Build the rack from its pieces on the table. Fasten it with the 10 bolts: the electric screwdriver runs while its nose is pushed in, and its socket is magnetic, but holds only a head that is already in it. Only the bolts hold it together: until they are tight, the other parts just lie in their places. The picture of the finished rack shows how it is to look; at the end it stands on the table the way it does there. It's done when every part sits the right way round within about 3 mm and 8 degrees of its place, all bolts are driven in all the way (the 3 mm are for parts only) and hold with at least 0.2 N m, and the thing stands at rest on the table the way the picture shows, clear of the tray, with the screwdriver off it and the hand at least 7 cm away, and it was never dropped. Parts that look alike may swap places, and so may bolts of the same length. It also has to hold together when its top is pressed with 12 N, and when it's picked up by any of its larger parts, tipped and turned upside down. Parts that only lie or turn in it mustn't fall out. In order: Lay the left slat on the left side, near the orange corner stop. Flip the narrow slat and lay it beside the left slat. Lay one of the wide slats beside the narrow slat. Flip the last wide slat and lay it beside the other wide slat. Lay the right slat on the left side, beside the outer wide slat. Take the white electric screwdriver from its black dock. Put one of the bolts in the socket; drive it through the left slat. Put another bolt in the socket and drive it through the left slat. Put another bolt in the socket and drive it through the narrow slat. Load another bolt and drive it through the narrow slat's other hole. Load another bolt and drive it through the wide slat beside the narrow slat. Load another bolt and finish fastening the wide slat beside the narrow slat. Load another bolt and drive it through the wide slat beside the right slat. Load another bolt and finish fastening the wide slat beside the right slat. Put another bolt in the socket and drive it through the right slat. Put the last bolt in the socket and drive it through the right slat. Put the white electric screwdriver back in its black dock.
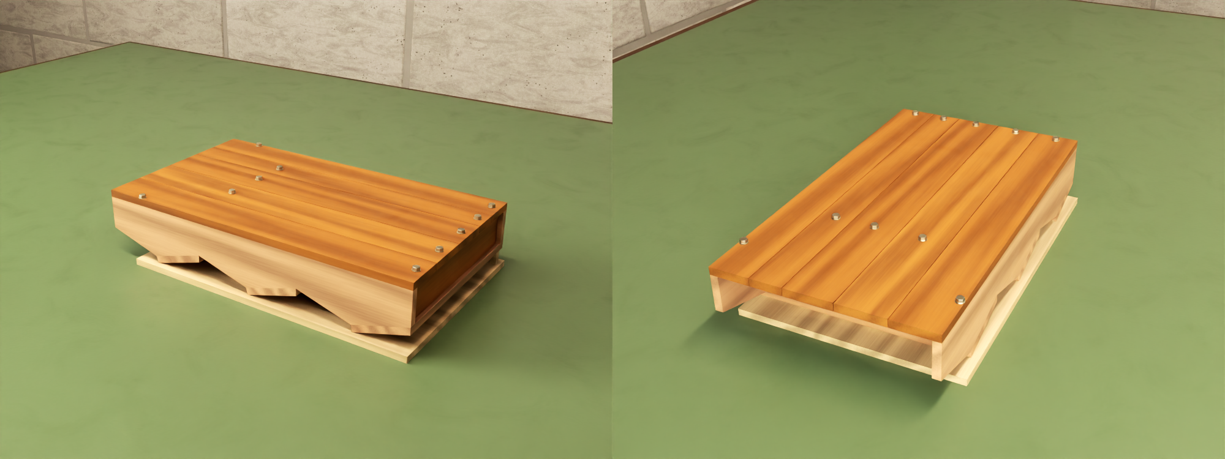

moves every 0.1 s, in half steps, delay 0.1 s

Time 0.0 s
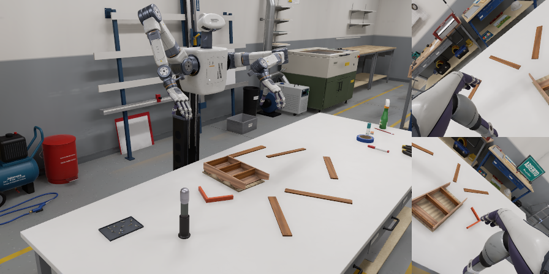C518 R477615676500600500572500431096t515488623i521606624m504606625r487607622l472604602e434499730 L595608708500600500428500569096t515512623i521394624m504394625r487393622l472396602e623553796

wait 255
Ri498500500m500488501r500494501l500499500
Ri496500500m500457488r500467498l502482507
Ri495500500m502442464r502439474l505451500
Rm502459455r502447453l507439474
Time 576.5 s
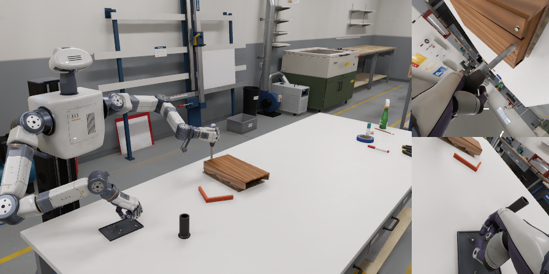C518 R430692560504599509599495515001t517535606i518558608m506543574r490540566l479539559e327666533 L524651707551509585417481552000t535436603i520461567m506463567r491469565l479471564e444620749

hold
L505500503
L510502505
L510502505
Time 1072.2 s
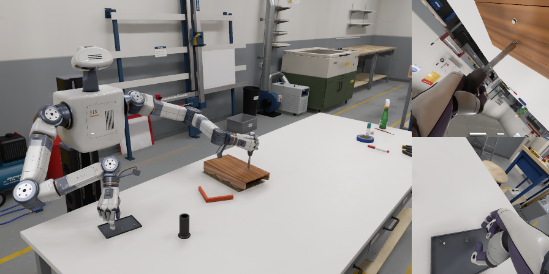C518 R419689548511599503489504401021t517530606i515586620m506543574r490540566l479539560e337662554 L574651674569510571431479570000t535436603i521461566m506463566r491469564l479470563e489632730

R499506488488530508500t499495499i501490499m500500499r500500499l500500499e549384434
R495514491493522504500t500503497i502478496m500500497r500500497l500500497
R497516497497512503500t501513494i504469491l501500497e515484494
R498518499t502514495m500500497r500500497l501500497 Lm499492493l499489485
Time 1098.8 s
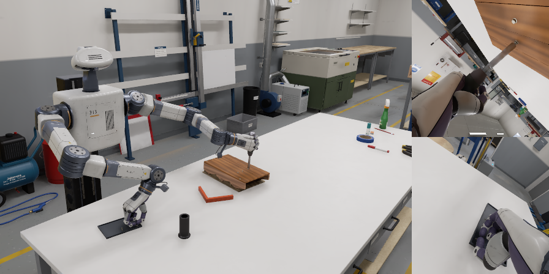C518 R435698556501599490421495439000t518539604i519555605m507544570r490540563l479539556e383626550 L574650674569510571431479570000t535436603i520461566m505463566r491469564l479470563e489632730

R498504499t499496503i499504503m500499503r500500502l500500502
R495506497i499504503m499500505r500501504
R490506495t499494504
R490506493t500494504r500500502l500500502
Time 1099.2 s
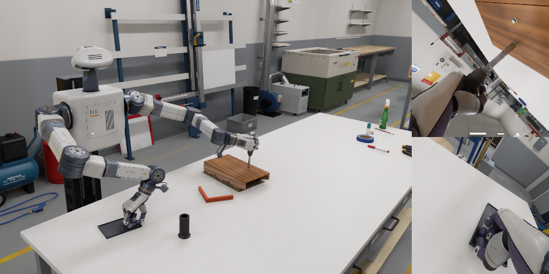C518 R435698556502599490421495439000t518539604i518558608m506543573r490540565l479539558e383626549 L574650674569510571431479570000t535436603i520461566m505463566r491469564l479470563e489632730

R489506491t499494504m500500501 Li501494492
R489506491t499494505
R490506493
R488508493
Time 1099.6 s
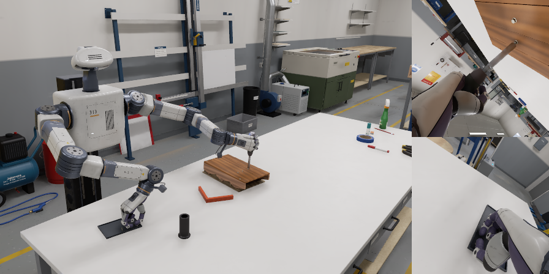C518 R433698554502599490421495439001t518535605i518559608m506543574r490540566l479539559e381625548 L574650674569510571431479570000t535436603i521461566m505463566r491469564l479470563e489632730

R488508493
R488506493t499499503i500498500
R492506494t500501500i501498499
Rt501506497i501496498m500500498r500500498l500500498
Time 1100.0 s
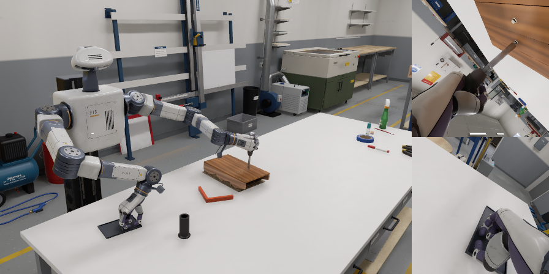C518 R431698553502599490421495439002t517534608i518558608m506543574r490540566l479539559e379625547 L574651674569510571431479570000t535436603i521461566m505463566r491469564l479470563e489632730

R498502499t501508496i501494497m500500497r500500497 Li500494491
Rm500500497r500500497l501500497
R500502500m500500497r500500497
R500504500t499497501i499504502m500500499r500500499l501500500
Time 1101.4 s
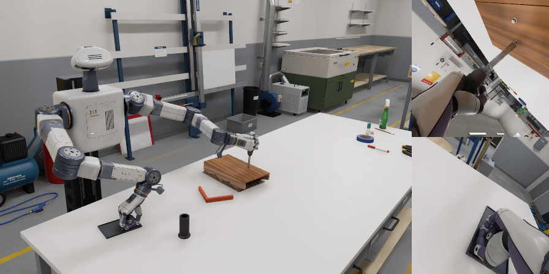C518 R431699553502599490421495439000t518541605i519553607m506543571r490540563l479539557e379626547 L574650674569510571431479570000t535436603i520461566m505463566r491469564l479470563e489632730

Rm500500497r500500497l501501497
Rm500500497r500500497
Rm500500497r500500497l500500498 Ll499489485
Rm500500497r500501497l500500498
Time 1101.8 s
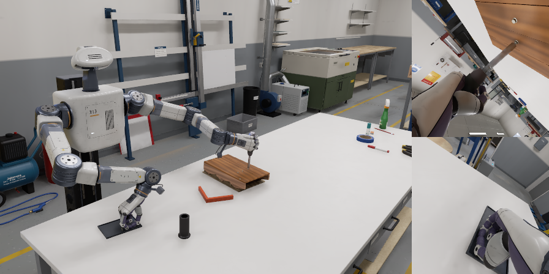C518 R431699553502599490421495439000t518541605i519553607m506543568r490540560l479540554e376633548 L574650674569510571431479570000t535436603i520461566m505463566r491469564l478470563e489632730

Rm500500497
Rl500501498
Rm500501498r500501499
Rl500501499
Rm500501499r499501499
Rm500501499r499501499l500501499
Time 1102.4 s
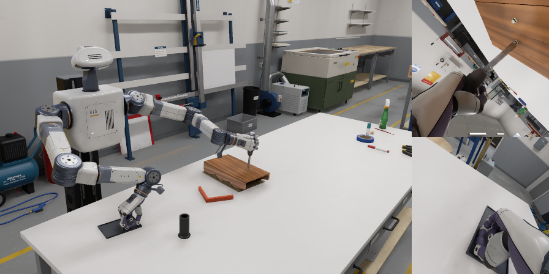C518 R431699553502599490421495439000t518541605i519553607m507545563r490542556l478541551e376633548 L574650674569510571431479570000t535436603i520461566m505463566r491469564l478470563e489632730

Lr498490492
Rr500501499
hold
hold
hold
Lr499490491
hold
hold
hold
Ll499489484
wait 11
Lm500493493
Ll500489484
hold
hold
hold
hold
Lm499492494
hold
hold
Ll499489485
hold
hold
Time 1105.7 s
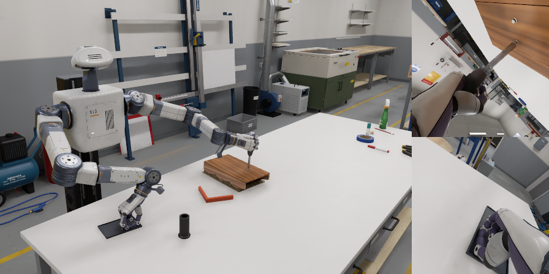C518 R431699553502599490421495439000t518541605i519553607m507545563r490543556l478542550e376633548 L574650674569510571431479570000t535436603i520461566m506463566r491469564l479470563e489632730

Lm500492494
hold
hold
hold
hold
hold
hold
hold
hold
hold
hold
hold
hold
hold
hold
hold
hold
hold
hold
Li500494493
hold
hold
hold
hold
hold
hold
Li500494492
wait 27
Lm499492495
hold
hold
hold
hold
Li500494491m500492494
hold
hold
hold
hold
hold
hold
hold
hold
hold
hold
hold
hold
hold
Li501494492
Lm500492493
hold
hold
hold
Li500494492m499492494
hold
hold
hold
hold
hold
hold
hold
hold
hold
Lm500492494
hold
Li500494492
hold
Lr498490491
hold
hold
hold
hold
Lr499490491
hold
hold
Rt501505498
R498506499t501504498i501496498
R498504499
R498498501t500503499l500500501
R500490500i500497499m500500501r500500501e503486495
R499480498500498500500
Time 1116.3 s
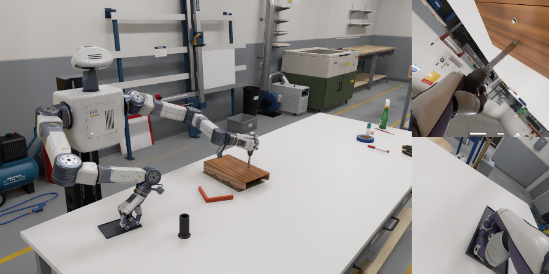C518 R431699553501599490421495439000t518541606i519552607m507545563r490543556l478542551e376633548 L574650674569510571431479570000t535436603i520461566m506463566r491469564l479470563e489632730

R499472498500496500500m500500502r500500501l501500501e501472489
R498472501500488500500r500500501l501499501e499464488
R498474501500480500500m500499502e499454488
R496484499500472500500r500500501
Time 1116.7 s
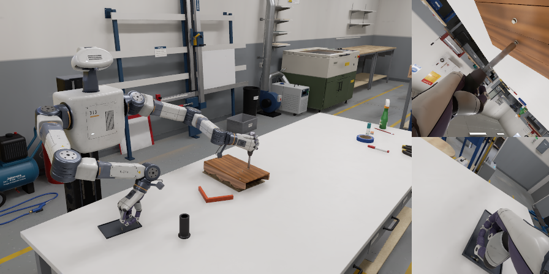C518 R431694553502599490424495435000t517541606i519553608m507545564r490542557l478541552e376628546 L574650674569510571431479570000t535436603i520461566m506463566r491469564l479470563e489632730

R496492499500466500500l500500501
R494498502500462500500e483480486
R496498501500460500500
R496498501500460500500t501502499
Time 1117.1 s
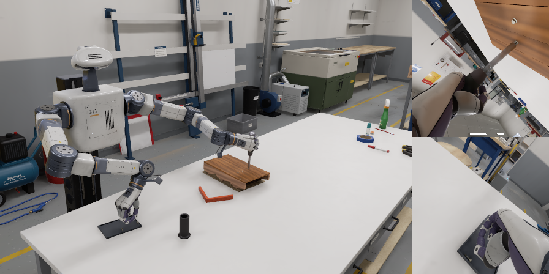C518 R430692553505599490441495419000t517541606i519553608m507544565r490542558l478541553e374622544 L574651674569510571431479570000t535436603i520461566m506463566r491469564l479470563e489632730

R494498500500460500500r500499500
R496496499500460500500
R496498499500460500500m500500501
R496498501500460500500e475476486
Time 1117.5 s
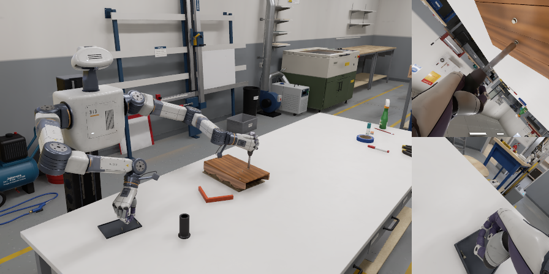C518 R430691553507599492466495406000t518541606i519553608m507544565r490542558l478541553e369619541 L574650674569510571431479570000t535436603i520461566m506463566r491469564l479470563e489632730

R496498499500460500500
R496496499500460500500
R496498499500460500500
R496498501500458500500e458494485
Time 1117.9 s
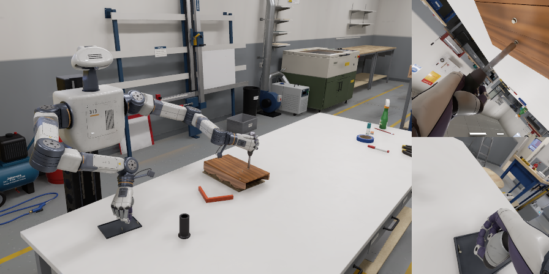C518 R429691553508599494492494400000t518541606i519553608m507544566r490542558l478541553e364615538 L574650674569510571431479570000t535436603i520461566m506463566r491469564l479470563e489632730

R496498499500460500500
R494498500500460500500
R496498499500460500500 Ll499489486
R496498499502460499500
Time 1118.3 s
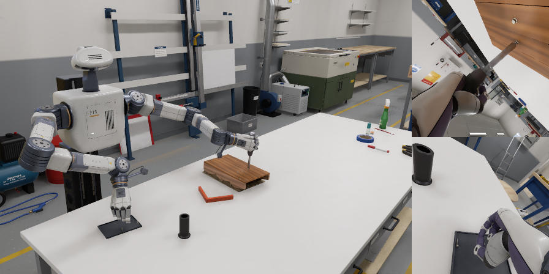C518 R428691553509599496520494402000t518541606i519553608m507544566r490542558l478541553e357613536 L574650674569510571431479570000t535436603i520461566m506463566r491469564l478470563e489632730

R496498499502460499500e458480491
R496498499500460500500 Ll499489485
R496496499499460498500
R496498499499464498500
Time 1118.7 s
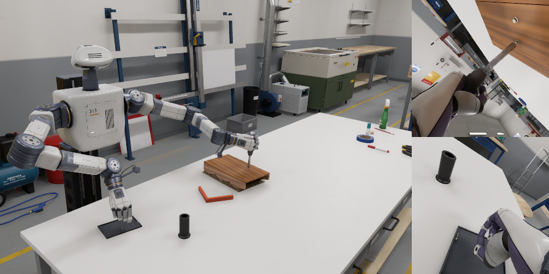C518 R428690553510600499546495411000t518541606i519553608m507544566r490542558l478541553e349610534 L574650674569510571431479570000t535436603i520461566m505463566r491469564l478470563e489631730

R496498499502468499500
R496500501500476500500
R498500501500482500500
hold
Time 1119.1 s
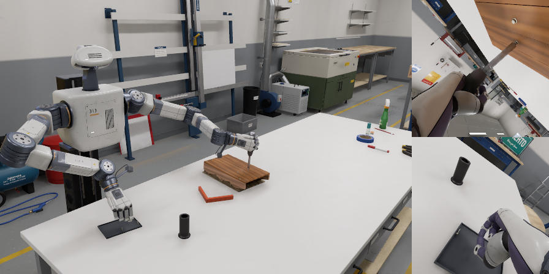C518 R427690553510599501563494422000t518541606i519553608m507544566r490542558l478541553e342608533 L574650674569510571431479570000t535436603i520461566m505463566r491469564l478470563e489631730

hold
hold
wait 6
Re484526501
Re470552503
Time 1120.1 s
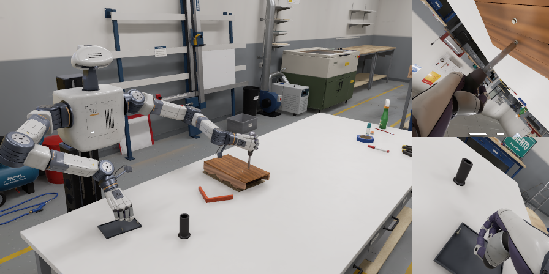C518 R427690553510599501565495424000t518541606i519553608m507544566r490542558l478541553e341608533 L574650674569510571431479570000t535436603i520461566m505463566r491469564l478470563e489631730

Re462570507 Ll499489484
Re465572510
Re467570514
Re470570517
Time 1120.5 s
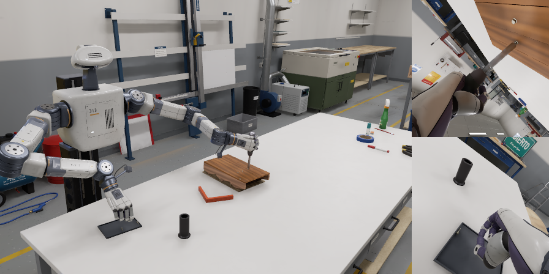C518 R427690553510599502565495424000t518541606i519553608m507544566r490542558l478541553e335619534 L574650674569510571431479570000t535436603i520461566m506463566r491469564l478470563e489631730

Re473570520
Re476570524
Re479568527
Re482568530
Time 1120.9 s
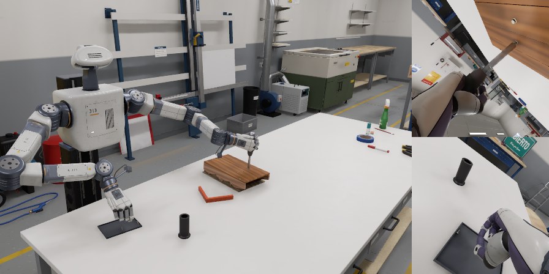C518 R427690553510600501565495424000t518541606i519553608m507544566r490542558l478541553e330633538 L574651674569510571431479570000t535436603i520461566m506463566r491469564l478470563e489631730

Re483570534
Re486572537
Re490572543
Re493572548 Ll500489484
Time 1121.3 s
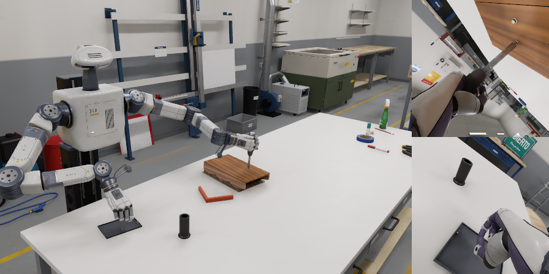C518 R427690553510599502565495424000t518541606i519553608m507544566r490542558l478541553e326646544 L574650674569510571431479570000t535436603i520461566m506463566r491469564l478470563e489631730

Re497572555 Lm499493493
Re501574560
R500500500e504574565
Re511572572
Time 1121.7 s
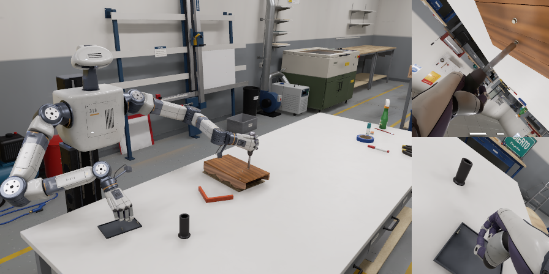C518 R427690553510599502565495424000t518541606i519553608m507544566r490542558l478541553e326660554 L574650674569510571431479570000t535436603i520461566m505463566r491469564l479470563e489631730

Re516570577 Ll499489485
Re522566581 Lm500492494
Re518546561
hold
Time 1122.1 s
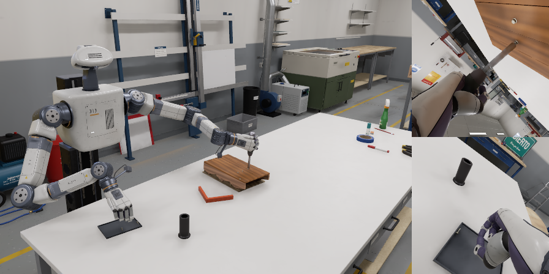C518 R427690553510599502565495424000t518541606i519553608m507544566r490542558l478541553e328674569 L574651674569510571431479570000t535436603i520461566m505463566r491469564l479470563e489631730

hold
hold
hold
hold
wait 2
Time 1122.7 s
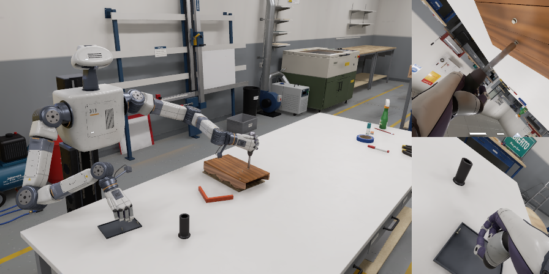C518 R427690553510599501565495424000t518541606i519553608m507544566r490542558l478541553e329677573 L574650674569510571431479570000t535436603i520461566m505463566r491469564l479470563e489631730

hold
hold
hold
hold
hold
hold
R498500501
hold
hold
hold
hold
hold
hold
hold
Lm499492495
Lr498489492
hold
Lm500492494
hold
Lr499490491
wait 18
Lm500492493
hold
hold
hold
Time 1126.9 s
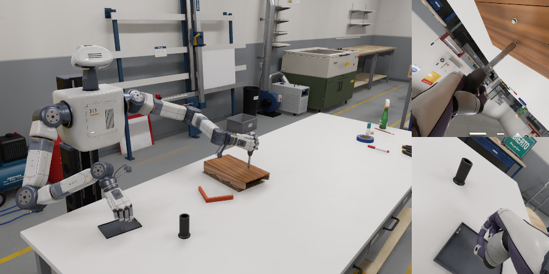C518 R427690553510599501565495424000t518541606i519553608m507544566r490542558l478541553e329677573 L574650674569510571431479570000t534436603i520461566m505463566r491469564l478470563e489631730

hold
hold
hold
hold
hold
hold
Lm499492494
Li499494492
Lr498490491
Li500494492
hold
hold
Lm500492494
hold
Lr499490491
hold
hold
hold
hold
hold
hold
hold
Li501494492
hold
hold
hold
hold
hold
hold
hold
Li500494492
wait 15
R500496500t500498503i500502502m500500501r500500501l501499501
R500492500t498487508i498515507m500501503r500499504l501499504
R501486502502500499500t496473512i496530511m500500505l500499504
R501482504502500501500t496472509i497528508m500500506
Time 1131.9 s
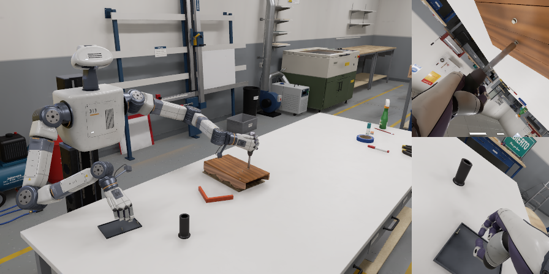C518 R427689553510599501565495424005t517533612i518562613m507544568r490541561l479540556e330676573 L574650674569510571431479570000t535436603i520461566m505463566r491469564l478470563e489631730

R502482508505500503500t498480504i498518503m500499505r500500502l500500502
R501482512507500504500r500500502
R503486518512500505500r500500502l500500502
R504490520514502506500r500500502
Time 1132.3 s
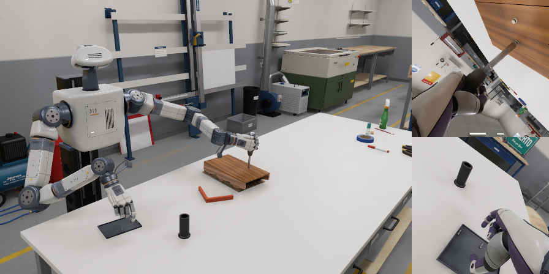C518 R427686555508600505565499424042t514508618i515586619m507543574r490541564l479540558e332676572 L574650674569510571431479570000t535436603i520461566m505463566r491469564l478470563e489631730

R504494522515502508500r500500502
R505494524515500508500t501499500
R505492524514500506500
R505494524514500506500t501500500
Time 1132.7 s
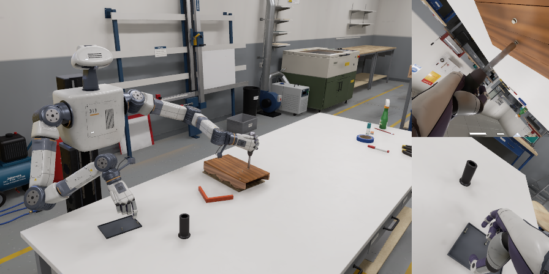C518 R428684560503599517564511424043t515507618i515586619m507543574r490541566l478540559e339676572 L574650674569510571431479570000t535436603i520461566m505463566r491469564l478470563e489631730

R504496520512502507500
R504498515510502507500
R503502512507502504500
R502506508505500503500
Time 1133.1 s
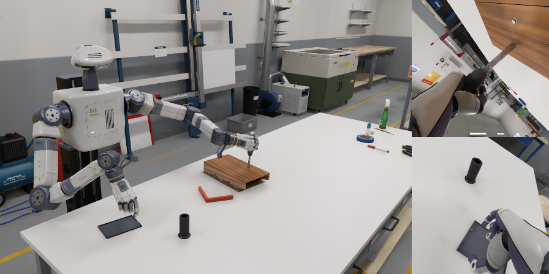C518 R429684564499597523562518424042t515508618i515586619m507543574r490541566l478540559e343676573 L574650674569510571431479570000t535436603i520461566m505463566r491469564l478470563e489631730

R499510504
R499512502
R498510501
R500506500
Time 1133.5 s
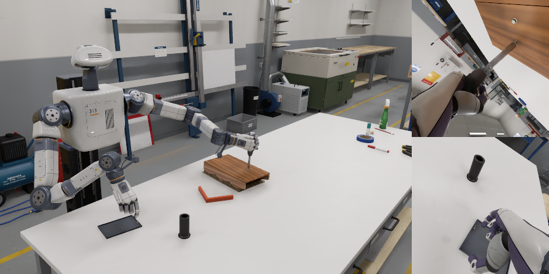C518 R429686565498597525562520424042t515508618i515586619m507543574r490541566l478540559e343677573 L574650674569510571431479570000t535436603i520461566m505463566r491469564l478470563e489631730

hold
R500502500
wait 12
Lm500492493
hold
hold
hold
hold
hold
Lm499492494
R500500500
R504508501
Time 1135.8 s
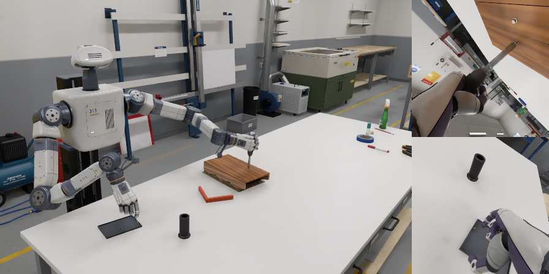C518 R429686564498597525562520424042t515508618i515586619m507543574r490541566l478540559e343677574 L574650674569510571431479570000t535436603i520461566m505463566r491469564l478470563e489631730

R509516504
R509522504
R507522502
R504520501
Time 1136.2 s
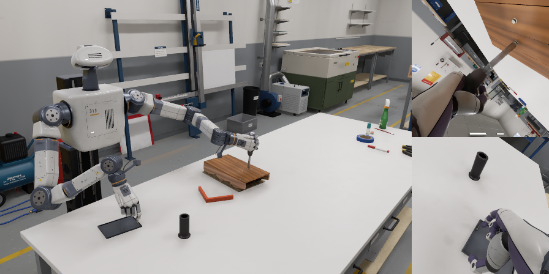C518 R431689565498597525562520425042t515508618i515586619m507543574r490541566l478540559e343677574 L574650674569510571431479570000t535436603i520461566m505463566r491469564l478470563e489631730

R501516502 Li499494492
R497510505502500499500
R494506508
R492500509 Li500494492
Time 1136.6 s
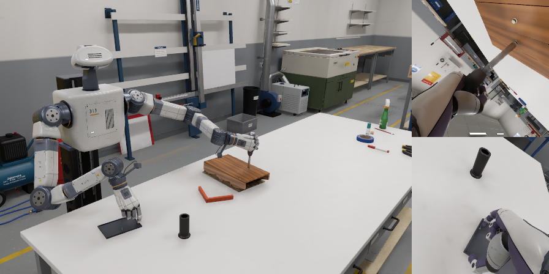C518 R431692566498597525562521425042t515508618i515586619m507543574r490541566l478540559e342678576 L574650674569510571431479570000t534436603i520461566m505463566r491469564l478470563e489631730

R493500510
R491498513 Lm500492494
R491500513
R491500513
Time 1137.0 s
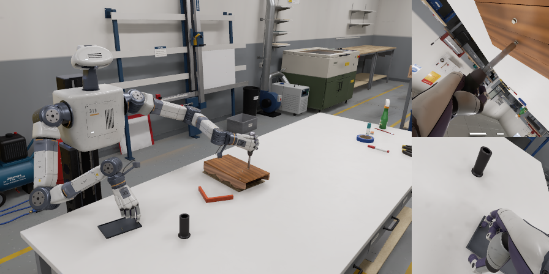C518 R429692568498597525562521425042t515508618i515587619m507543574r490541566l478540559e341679577 L574650674569510571431479570000t534436603i520461566m505463566r491469564l478470563e489631730

R491500511 Li501494492
R491500513
R491500513
R491500513
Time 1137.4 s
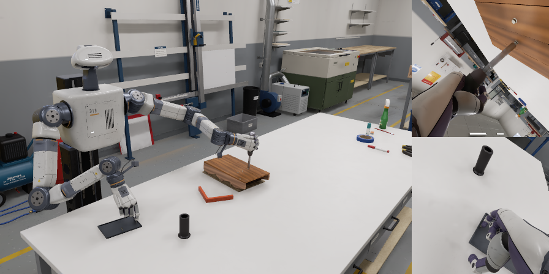C518 R427692571499597525562521425042t515508618i515587619m507543574r490541566l478540559e339680578 L574650674569510571431479570000t534436603i520461566m505463566r491469564l478470563e489631730

R491500513
R491500513
R493498510
R495494506
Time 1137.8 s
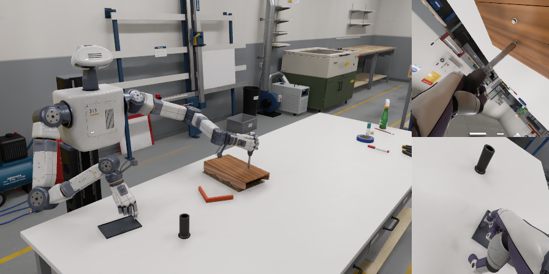C518 R426692573498597525562521425042t515508618i515587619m507543574r490541566l478540559e338680579 L574650674569510571431479570000t534436603i520461566m505463566r491469564l478470563e489631730

R496490501
R498482499
R493476498
R484476494
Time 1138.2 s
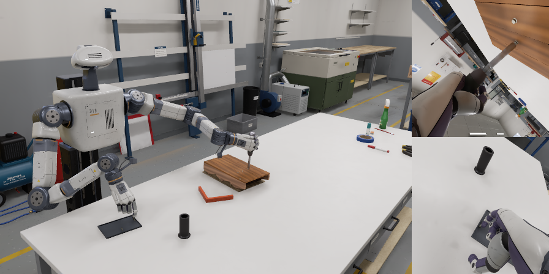C518 R425690573499597525562521425042t515508618i515587619m507543574r490541566l478540559e338680578 L574650674569510571431479570000t534436603i520461566m505463566r491469564l478470563e489631730

R476482488
R473488487
R478492490
R488496493
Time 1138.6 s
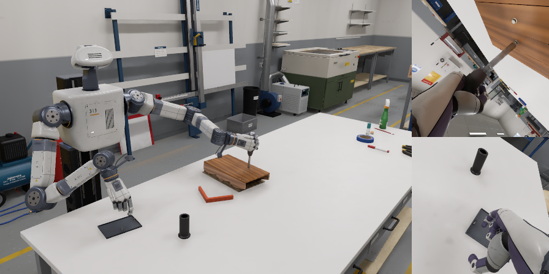C518 R421686571499597525562521425042t515508618i515587619m507543574r490541566l478540559e336679577 L574650674569510571431479570000t534436603i520461566m505463566r491469564l478470563e489631730

hold
hold
hold
hold
hold
hold
hold
hold
hold
hold
hold
hold
hold
hold
hold
hold
hold
Li500494492
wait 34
R505502503
R512504507
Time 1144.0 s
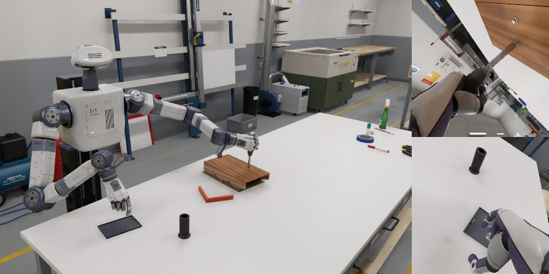C518 R420686570498597525562521425042t515508618i515587619m507543574r490541566l478540559e335679576 L574650674569510571431479570000t534436603i520461566m505463566r491469564l478470563e489631730

R524508512
R532510516
R534514517
R530516516498500501500
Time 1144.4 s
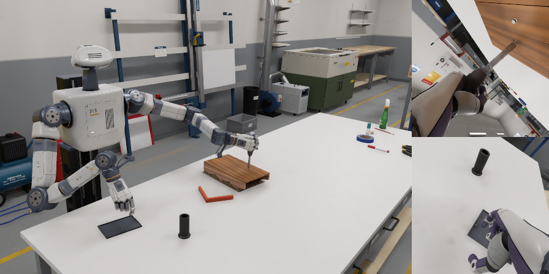C518 R424687572498597525562521425042t515508618i515587619m507543574r490541566l478540559e339680578 L574650674569510571431479570000t534436603i520461566m505463566r491469564l478470563e489631730

R522518512
R510518505
R500514500
R493510498
